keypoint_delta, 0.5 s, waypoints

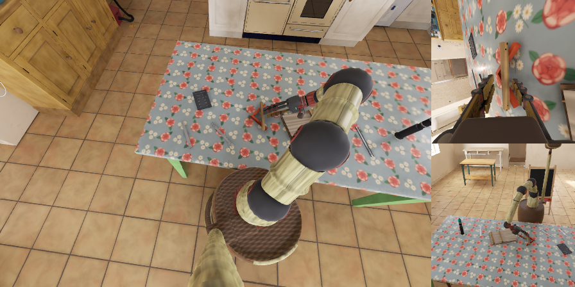R 313 840 570, -80 60 4, 60 80 -3, 45. Base. Camera 1659, 0 91 40, 100 0 0

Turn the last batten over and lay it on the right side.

R431436503590612494626550493 B500500500
